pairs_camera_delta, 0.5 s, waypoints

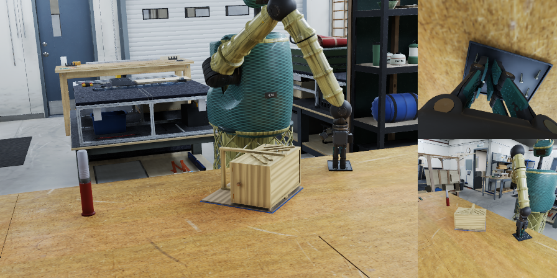R 546 105 2131, 3 97 23, 19 -23 95, 10. Base. Camera 626, -5 -97 -22

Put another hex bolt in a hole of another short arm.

position x=+0 y=+0 z=+0 grip=-10 | base forward=+0 left=+0 turn_left=+0.0
